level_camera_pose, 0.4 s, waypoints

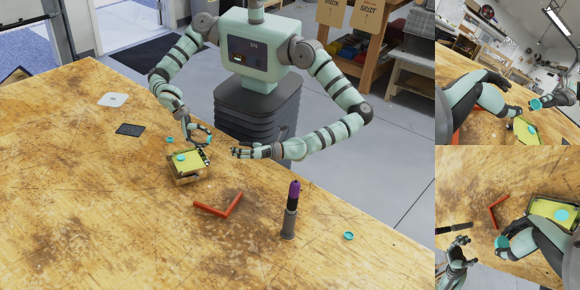R -40 840 1126, 93 16 -34, -28 89 -35, 26, tips 12 19 105, 20 56 106, 5 58 105. L 69 836 1071, -87 12 48, 49 16 85, 43, tips 13 -11 105, 20 -68 105, 6 -67 105. Base. Camera 1026, 0 61 79, 100 0 0
R490710531593516466472589465026t500500500i500500500m500500500 L517709518413512548549516585043t500500500i500500500m500500500 B500500500

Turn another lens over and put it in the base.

R487712532594529483466578448012t501511498i499494499m500495498 L537715505412540525533514593044
